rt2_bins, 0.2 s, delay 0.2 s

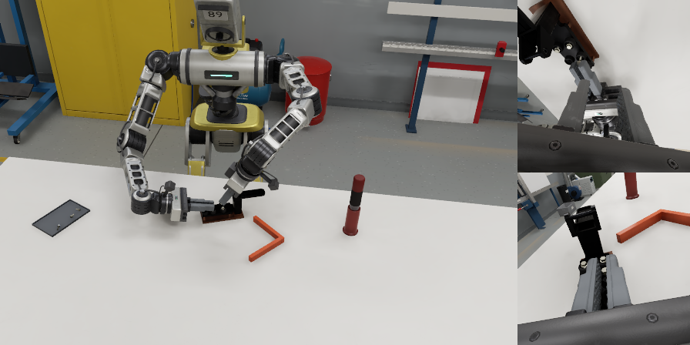R 494 -9 57, -18 97 -17, 98 18 0, 8. L 559 50 148, -19 -46 -87, 93 -37 0, 32. Base. Camera 1684 150 1055, -81 -1 -59, -3 100 2

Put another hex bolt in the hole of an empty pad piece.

0 126 128 128 128 128 128 255 128 128 128 128 128 128 181 128 128 128
